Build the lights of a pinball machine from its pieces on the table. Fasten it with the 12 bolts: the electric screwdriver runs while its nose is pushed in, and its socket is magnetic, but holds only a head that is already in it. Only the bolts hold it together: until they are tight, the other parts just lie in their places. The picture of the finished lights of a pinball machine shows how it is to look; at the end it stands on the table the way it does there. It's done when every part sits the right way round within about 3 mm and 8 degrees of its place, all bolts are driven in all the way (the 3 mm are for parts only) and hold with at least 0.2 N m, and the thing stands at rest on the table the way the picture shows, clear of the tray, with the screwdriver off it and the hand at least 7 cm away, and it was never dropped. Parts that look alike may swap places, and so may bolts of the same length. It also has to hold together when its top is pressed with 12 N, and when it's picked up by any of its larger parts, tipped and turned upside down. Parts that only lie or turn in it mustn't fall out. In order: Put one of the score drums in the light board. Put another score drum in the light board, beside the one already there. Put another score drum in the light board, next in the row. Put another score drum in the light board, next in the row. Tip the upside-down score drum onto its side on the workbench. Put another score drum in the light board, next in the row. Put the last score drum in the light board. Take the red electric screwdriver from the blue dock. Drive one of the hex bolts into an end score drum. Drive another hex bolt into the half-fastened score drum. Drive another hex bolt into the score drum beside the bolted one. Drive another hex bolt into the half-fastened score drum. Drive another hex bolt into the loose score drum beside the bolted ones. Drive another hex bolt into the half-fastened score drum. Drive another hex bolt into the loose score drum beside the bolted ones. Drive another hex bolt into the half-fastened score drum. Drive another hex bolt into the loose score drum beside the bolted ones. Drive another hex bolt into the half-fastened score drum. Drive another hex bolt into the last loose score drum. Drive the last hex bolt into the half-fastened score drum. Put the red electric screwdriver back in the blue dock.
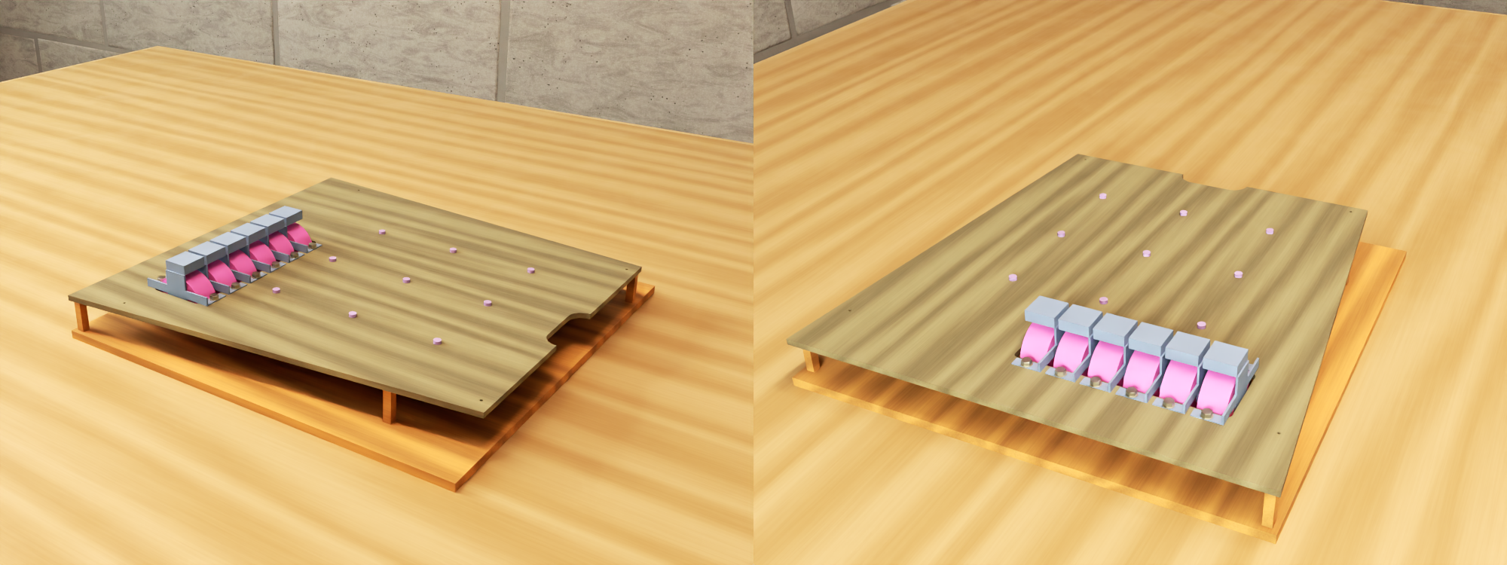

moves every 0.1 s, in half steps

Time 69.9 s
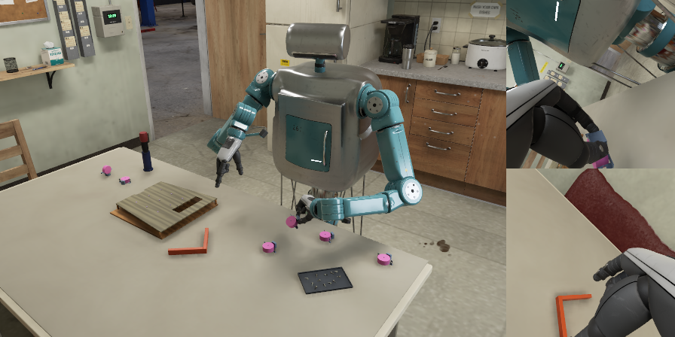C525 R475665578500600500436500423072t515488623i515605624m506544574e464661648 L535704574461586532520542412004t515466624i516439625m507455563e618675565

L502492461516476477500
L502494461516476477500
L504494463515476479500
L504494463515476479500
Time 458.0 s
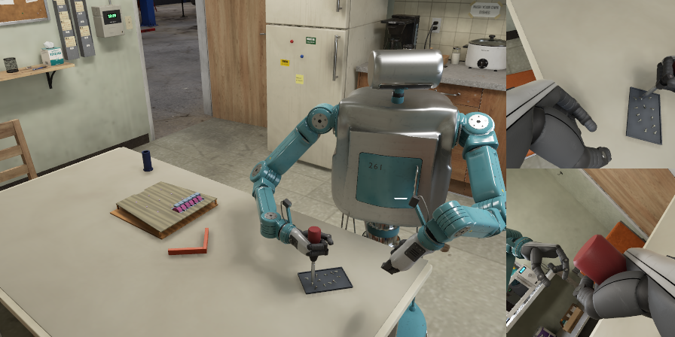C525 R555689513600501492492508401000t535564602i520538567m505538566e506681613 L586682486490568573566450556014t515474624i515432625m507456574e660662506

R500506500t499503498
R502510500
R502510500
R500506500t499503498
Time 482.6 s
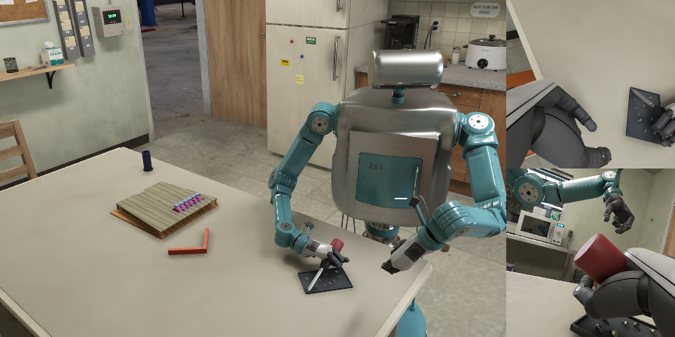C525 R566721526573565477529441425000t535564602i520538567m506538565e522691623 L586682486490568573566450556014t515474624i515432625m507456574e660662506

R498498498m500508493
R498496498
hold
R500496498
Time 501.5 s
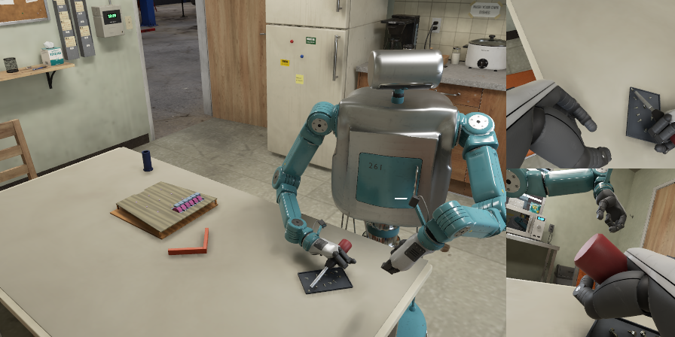C525 R570720523568565467518441421000t535564602i520538567m505538565e526693626 L586682486490568573566450556014t515474624i515432625m507456574e660662506

hold
hold
hold
hold
Ri501510492
hold
hold
hold
hold
hold
Ri502509491
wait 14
Ri501509491
hold
hold
hold
hold
hold
hold
hold
hold
hold
hold
hold
hold
Rm500508492
hold
hold
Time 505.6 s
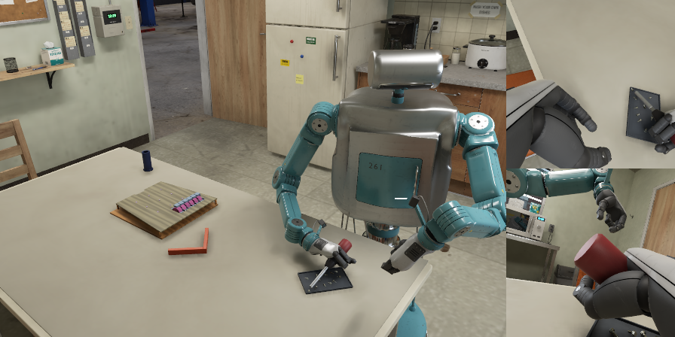C525 R570719523568565467518441421000t535564602i520538567m505538565e526693627 L586682486490568573566450556014t515474624i515432625m507456574e660662506

hold
hold
Rm500508493
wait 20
R500492500
R500480500e484492501
R500468498505502493500
R501456494511506482500
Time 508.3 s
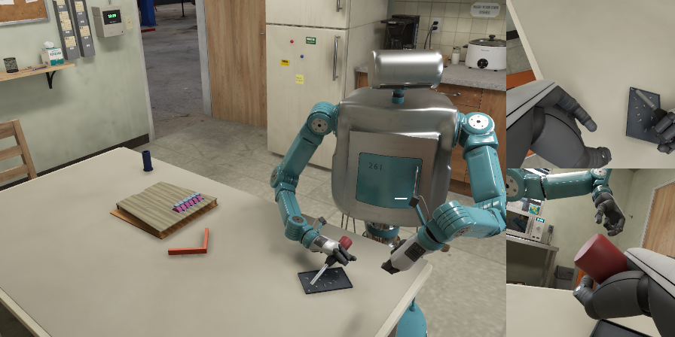C525 R570716523570564467516442420000t535564602i520538567m505538565e524691627 L586682486490568573566450556014t515474624i515432625m507456574e660662506

R500450488514510475500
R497450484515512471500
R493452483515512471500e483492495
R493454483515512471500
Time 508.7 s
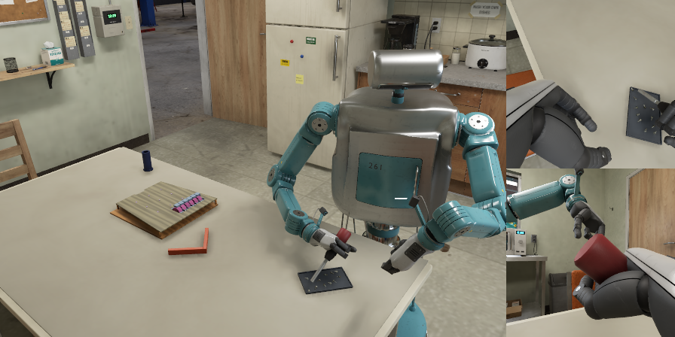C525 R570705520579552468498450414000t535564602i520538567m505538565e521690626 L586682486490568573566450556014t515474624i515432625m507456574e660662506

R491454483515512471500
R487456482515512471500
R483458481517512471500m501509494
R483460481517512471500e472484489
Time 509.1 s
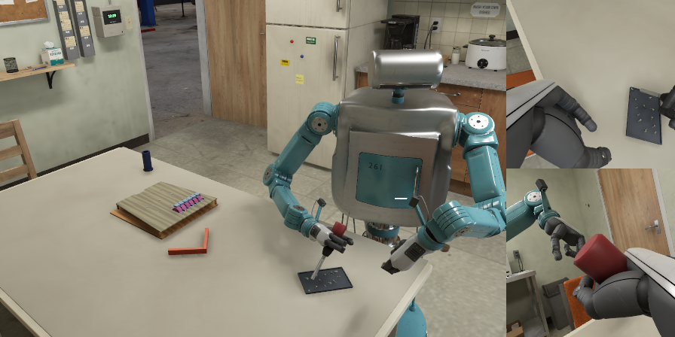C525 R568695516586537466480463409000t535564602i520538567m505538566e517688624 L586682486490568573566450556014t515474624i515432625m507456574e660662506

R480462479515512471500i502509491
R478466479515512471500
R476466480516512473500m500508493
R476468480516512473500e461474484
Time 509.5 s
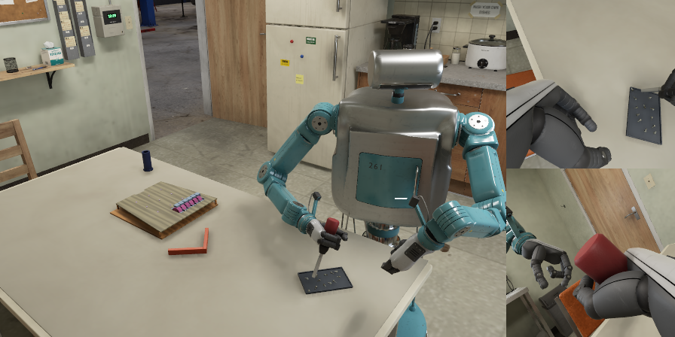C525 R563687511590522462466480408000t535564602i520538567m506538566e511685621 L586682486490568573566450556014t515474624i515432625m507456574e660662506

R474470480515512471500
R472474480517512471500e495496493
R472478480518512473500
R472480480516512473500
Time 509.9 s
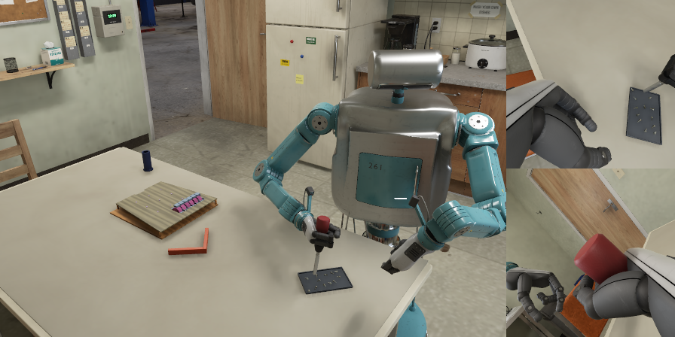C525 R558680506589507456456499410000t535564602i520538567m506538566e509683619 L586681486490568573566450556014t515474624i515432625m507456574e660662506

R477486486511508480500
R489494494
R498498498502502500500
hold
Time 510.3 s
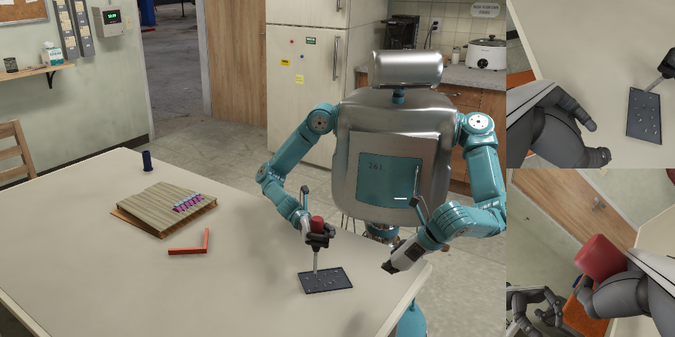C525 R555678504588501453453508412000t535564602i520538567m506538566e511685619 L586682486490568573566450556014t515474624i515432625m507456574e660662506

hold
Ri501509491m500508492
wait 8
Rm500508493
hold
hold
hold
hold
hold
Ri501510492
hold
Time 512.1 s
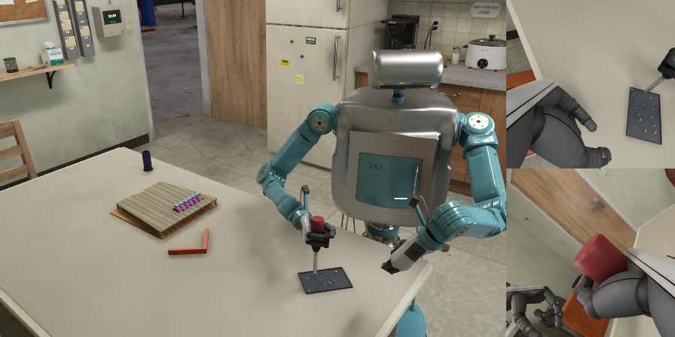C525 R555678504588501452453508412000t535564602i520538567m505538566e512685619 L586682486490568573566450556014t515474624i515432625m507456574e660662506

hold
hold
Rt499502499
hold
hold
hold
hold
Rt500501500i502509491
hold
hold
hold
hold
hold
hold
hold
hold
hold
hold
hold
hold
hold
Ri501509491
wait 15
Rm501508492
hold
hold
hold
hold
hold
hold
Rm500508493
hold
hold
hold
hold
hold
hold
hold
hold
hold
Rm500508493
hold
hold
hold
hold
Ri502509491
hold
hold
hold
hold
hold
hold
hold
hold
R493508493502502502500
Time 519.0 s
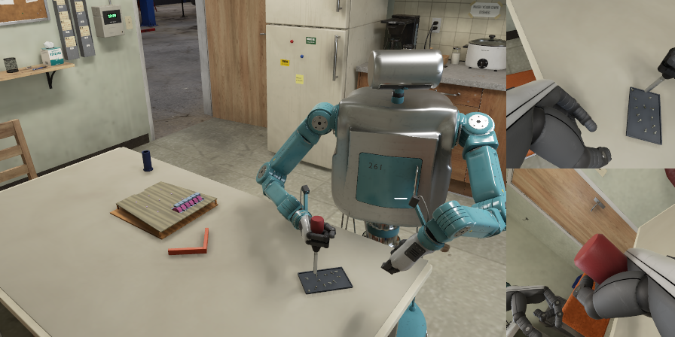C525 R555678504588501452453508412000t535564603i520538567m505538566e512685619 L586682486490568573566450556014t515474624i515432625m507456574e660662506

R480520479502508502500
R475530472500514500500
R475538470500514500500
R480534479500510502500
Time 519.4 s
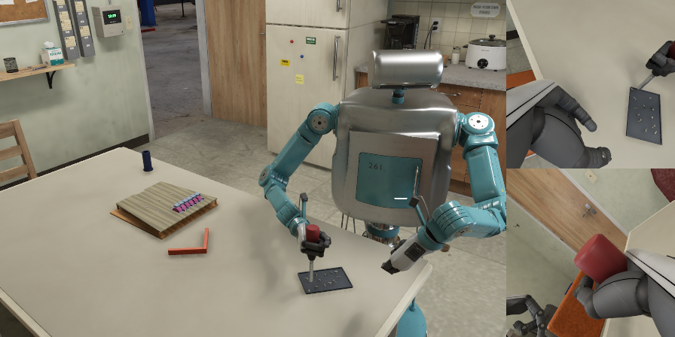C525 R550684499584501446446509416000t535564603i520538567m505538566e514687617 L586682486490568573566450556014t515474624i515432625m507456574e660662506

R490522491500506502500
R498516500i501510491
R500510502
R498506500
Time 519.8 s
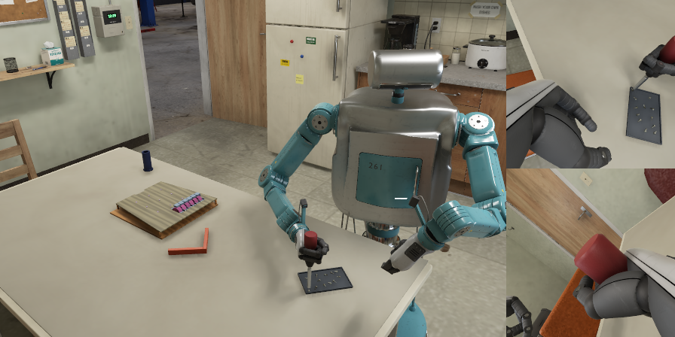C525 R549688498583501444444508418000t535564603i520538567m505538566e513687616 L586682486490568573566450556014t515474624i515432625m507456574e660662506

hold
hold
hold
hold
hold
hold
hold
hold
hold
hold
Rm499508492
hold
hold
hold
Rt499502499m501508493
Rt499502498
hold
hold
Rt500501500
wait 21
Ri502509491
R500502500
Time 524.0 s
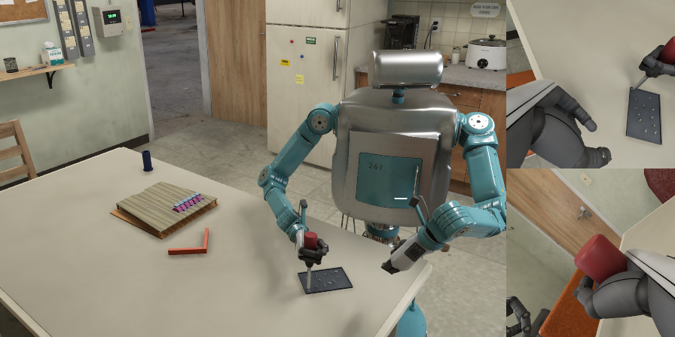C525 R549688498583501444444508418000t535564603i520538567m505538566e513687616 L586682486490568573566450556014t515474624i515432625m507456574e660662506

R500506498
R499512496502500502500e504502497
R500514498e512508498
R500512498502500500500e514510500
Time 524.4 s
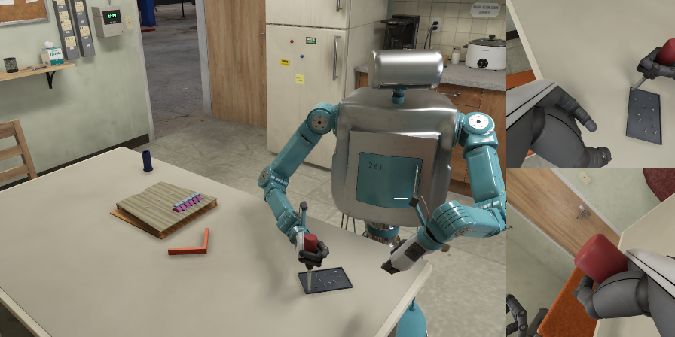C525 R549690497583502444444509418000t535564603i520538567m505538566e514687616 L586682486490568573566450556014t515474624i515432625m507456574e660662506

hold
hold
hold
hold
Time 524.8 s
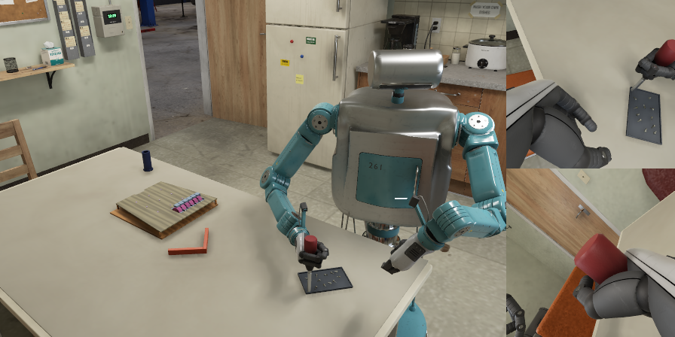C525 R549691497582502443444510418000t535564603i520538567m506538566e515688616 L586682486490568573566450556014t515474624i515432625m507456574e660662506

hold
hold
hold
hold
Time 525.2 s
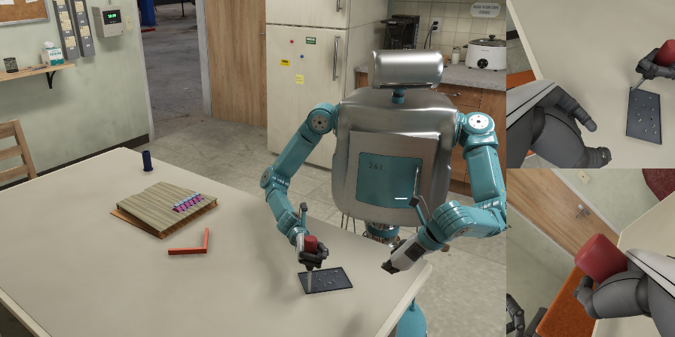C525 R549691497582502443444509418000t535564603i520538567m506538566e515688616 L586682486490568573566450556014t515474624i515432625m507456574e660662506

hold
hold
Ri501510491
hold
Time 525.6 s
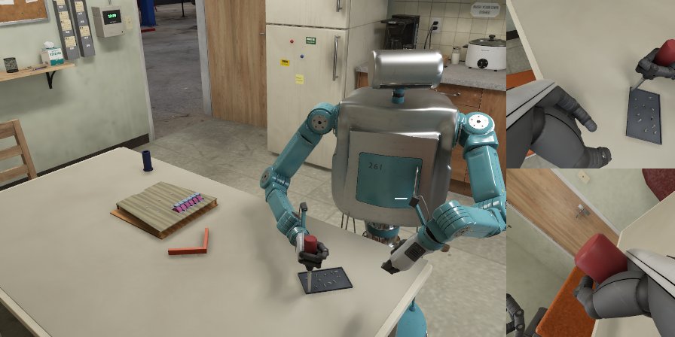C525 R549691497582502443444509418000t535564603i520538567m506538566e515688616 L586682486490568573566450556014t515474624i515432625m507456574e660662506

hold
hold
hold
hold
R500502502
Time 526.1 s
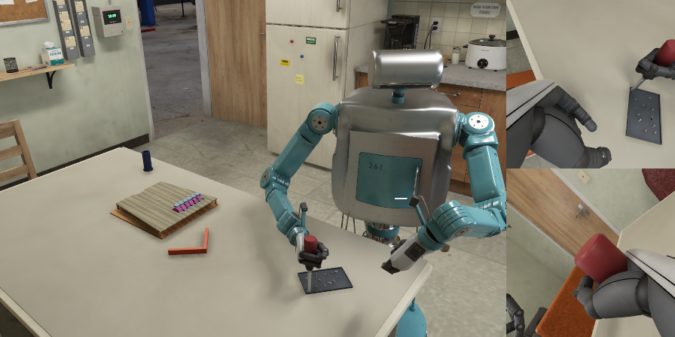C525 R549691497582502443444509418000t535564603i520538567m506538566e515688616 L586682486490568573566450556014t515474624i515432625m507456574e660662506

R503502508500496500500
R505502515500490500500
R507502517500480500500
R509502517500470500500t499502499
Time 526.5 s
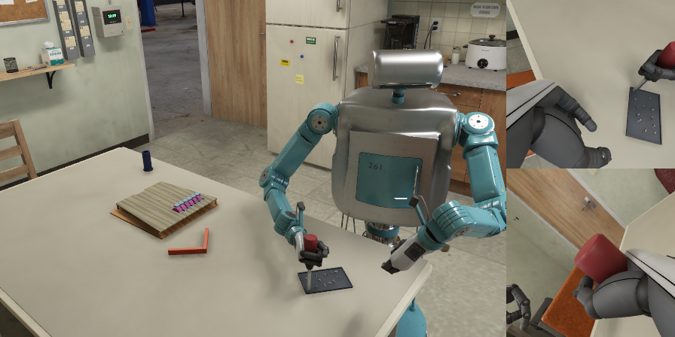C525 R550691500588503452452509413000t535564603i520538567m505538566e514687616 L586682486490568573566450556014t515474624i515432625m507456574e660662506

R509500517500466498500
R507500519500464498500
R505502519500464498500
R503502518500464498500m500508492
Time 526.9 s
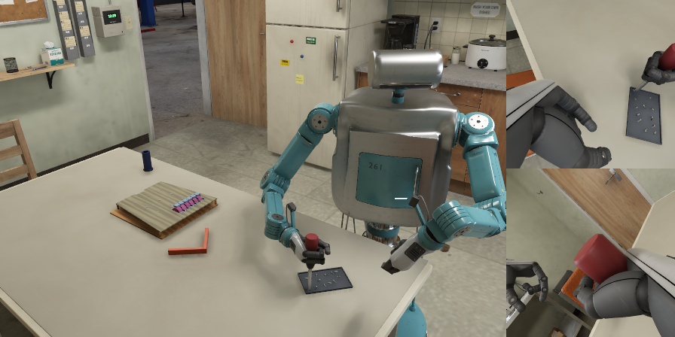C525 R552691505597503476476509403000t535564603i520538567m505538566e515688613 L586682486490568573566450556014t515474624i515432625m507456574e660662506

R503502518502464498500t499502498
R503500518502464498500
R500500512502470498500
R497500505500480498500
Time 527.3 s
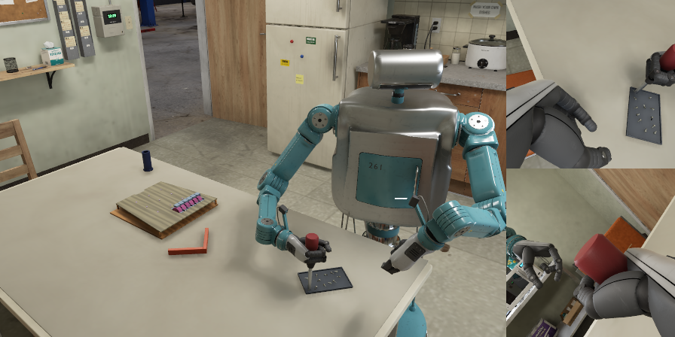C525 R552691509600503498498510400000t535565602i520538567m505538566e512686606 L586682486490568573566450556014t515474624i515432625m507456574e660662506

R495500497500490498500t499502499
R495502493t500501499i501509491
R495502493t500501500
hold
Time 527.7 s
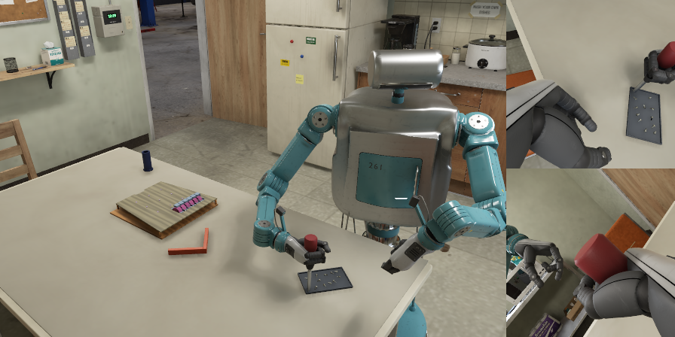C525 R551691508600502501501510400000t535564602i520538567m505538566e512686603 L586681486490568573566450556014t515474624i515432625m507456574e660662506

hold
hold
hold
hold
Rt499502498
hold
Rt499503498
hold
hold
hold
hold
hold
hold
hold
hold
hold
Rt499503499
hold
hold
Rt499501499
Rt500501499
hold
Rt500501499
hold
hold
Rt499502499
hold
hold
Rt499502498
hold
hold
Rt499502499i502509491m500508493
hold
hold
Rt500501500
hold
hold
hold
hold
Ri501509490
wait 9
Rt499502498
Ri501509491
Rt499503498
hold
hold
hold
hold
hold
Rt499503499
hold
R500502498
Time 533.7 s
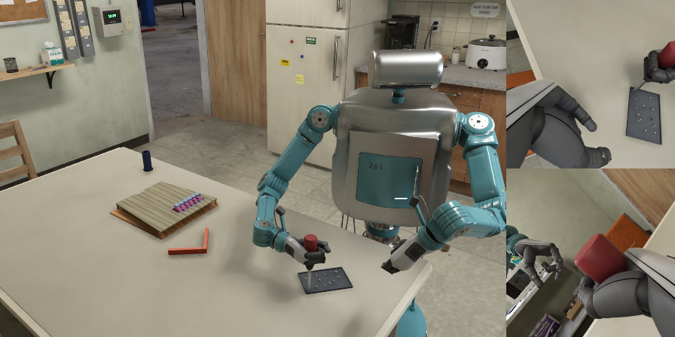C525 R551691508600502501501509400000t535565602i520538567m505538566e512686603 L586682486490568573566450556014t515474624i515432625m507456574e660662506

R497502494
R497502492t499502499
R497500492t500501499
R497502496
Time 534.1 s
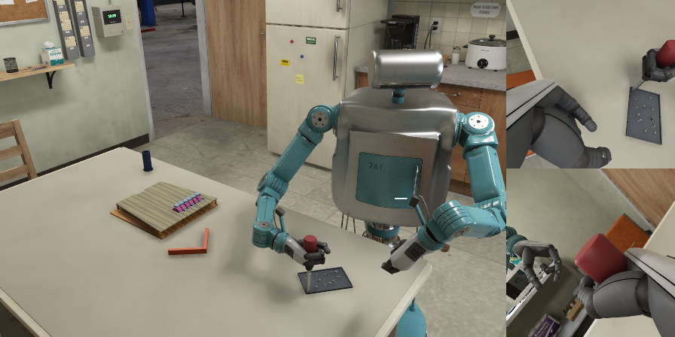C525 R551691507600502501501510400000t535565603i520538567m505538566e512686602 L586682486490568573566450556014t515474624i515432625m507456574e660662506

Rt500501499
hold
R500500500
R500498500
R500496502
R503494506496498503500
